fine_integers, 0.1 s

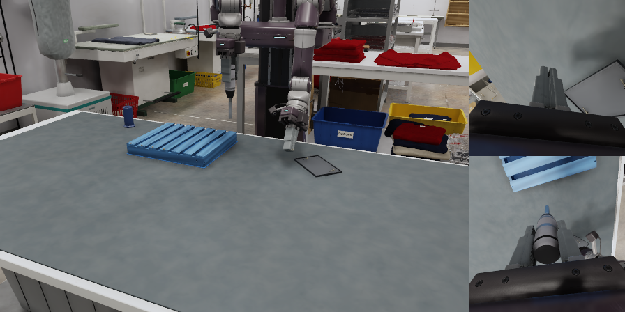R 472 6 284, 0 -1 -100, -100 9 0, 33. L 466 209 72, 64 3 -77, -70 44 -56, 2. Base. Camera 1628 515 532, -85 -36 -38, -39 92 0
47162,570,28374,21121,-23137,97,3321,46620,20916,7226,-13351,21180,-4433,190,0,0,0

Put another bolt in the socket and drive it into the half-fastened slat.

47191,598,28411,21121,-23140,99,0,46436,19415,7618,-10694,21346,-4535,0,-1,1,-1
